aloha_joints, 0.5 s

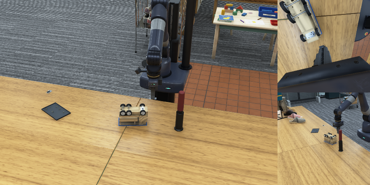R joints -8 30 90 0 60 85, 487 61 140, 0 0 -100, -97 -22 0, 5. Torso joints 430. Base. Camera 2003 400 1120, -82 -23 -53, -27 96 1
[-0.139, 0.518, 1.572, 0.005, 1.050, 1.485, 0.04, 0.430, 0.000, 0.000, 0.000]

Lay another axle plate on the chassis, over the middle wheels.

[-0.011, 0.590, 1.460, 0.001, 1.094, 2.163, 0.00, 0.430, 0.000, 0.000, 0.000]
